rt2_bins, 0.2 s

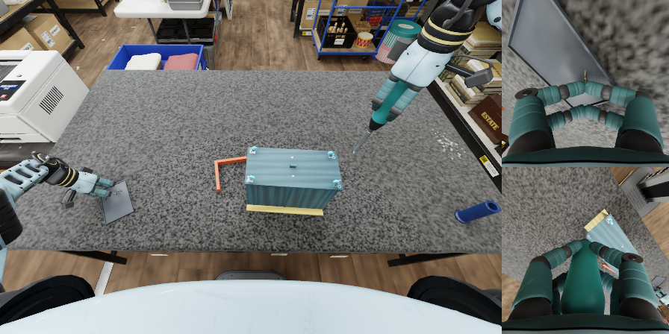R 454 -288 1157, 2 0 -100, -71 71 -1, 8, tips 21 -12 129, 19 13 129, -19 7 128, -19 -9 128. L 439 523 768, 10 -34 -94, 18 93 -32, 0, tips 19 6 109, 19 -7 109, -19 -6 109, -19 6 109. Base. Head 0 58. Camera 123 0 1455, 53 0 -85, 0 -100 0

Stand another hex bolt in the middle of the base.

0 128 128 128 128 128 128 255 128 128 128 128 128 128 128 128 128 128 128 128 134 127 135 128 128 128 255 128 128 128 128 128 128 128 128 128 128 128 128 128 128 128 128 128
